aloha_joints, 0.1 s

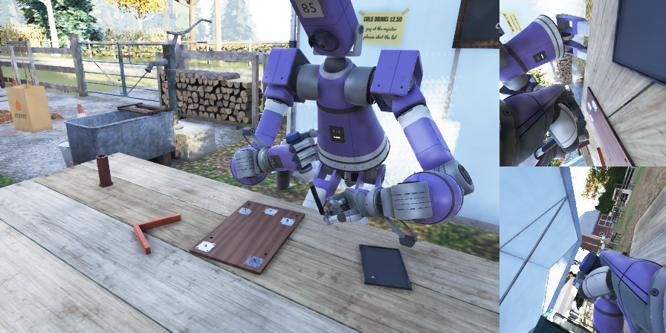R joints 61 4 -29 90 118 -50 25, 475 134 287, -55 73 41, 82 58 7, 0, tips 35 64 102, 20 38 68, 6 36 68, -10 33 62. L joints 61 38 -18 86 109 -100 -156, 484 149 88, 38 -80 -46, 92 38 9, 0, tips 18 -41 106, 19 -54 108, 6 -45 63, -10 -43 56. Torso joints 353. Base. Camera 1186 430 498, -77 -54 -35, -58 82 0
[1.061, 0.659, -0.309, 1.499, 1.911, -1.744, -2.714, 0.00, 0.018, -0.041, 0.106, 0.019, -0.054, 0.108, 0.006, -0.045, 0.063, -0.010, -0.043, 0.056, 1.073, 0.074, -0.511, 1.569, 2.059, -0.876, 0.439, 0.00, 0.035, 0.064, 0.102, 0.020, 0.038, 0.068, 0.006, 0.036, 0.068, -0.010, 0.033, 0.062, 0.353, 0.000, 0.000, 0.000]

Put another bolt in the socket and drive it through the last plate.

[1.059, 0.659, -0.307, 1.510, 1.913, -1.741, -2.706, 0.00, 0.018, -0.046, 0.103, 0.020, -0.048, 0.104, 0.006, -0.045, 0.063, -0.010, -0.043, 0.056, 1.075, 0.075, -0.513, 1.572, 2.057, -0.875, 0.441, 0.00, 0.034, 0.065, 0.101, 0.021, 0.045, 0.056, 0.006, 0.043, 0.058, -0.011, 0.043, 0.053, 0.353, 0.000, 0.000, 0.000]
